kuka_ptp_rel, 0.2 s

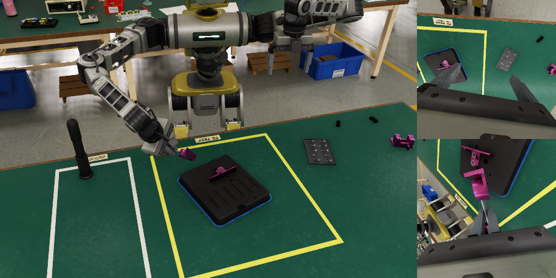R joints 85 38 -95 74 -59 87 -26, 461 -153 127, -37 40 -84, 75 -41 -52, 8. L joints 131 62 -101 122 -60 101 -119, 321 239 323, 0 0 -100, -1 100 0, 110. Torso joints 372. Base. Camera 1365 -127 841, -80 8 -60, 10 99 0

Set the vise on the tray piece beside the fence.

R: PTP_REL {A1 3.44, A2 -1.81, A3 -1.37, A4 2.62, A5 9.09, A6 -0.29, A7 6.45}
R: GRIP(0.0)
L: PTP_REL {A1 2.61, A2 -1.50, A3 0.99, A4 -3.18, A5 2.89, A6 2.74, A7 -0.63}
SET_torso({t1 -24.7})
